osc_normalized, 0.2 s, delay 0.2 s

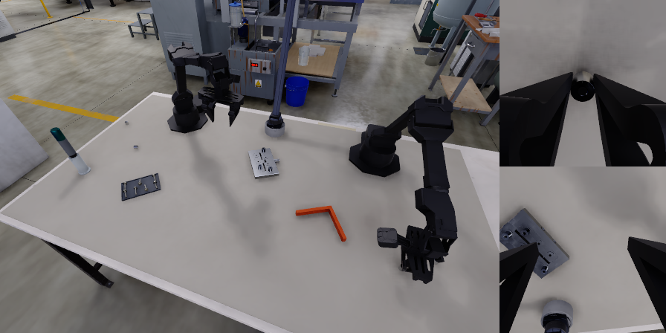R 337 -111 258, 1 -4 -100, -5 -100 4, 66. L 543 548 17, -1 0 -100, 100 0 -1, 15. Camera 967 231 738, -66 -25 -71, -34 94 -2

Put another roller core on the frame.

[0.000, 0.000, 0.000, 0.000, 0.000, 0.000, -1.00, -0.005, -0.004, 0.054, 0.000, 0.000, 0.000, 0.68]
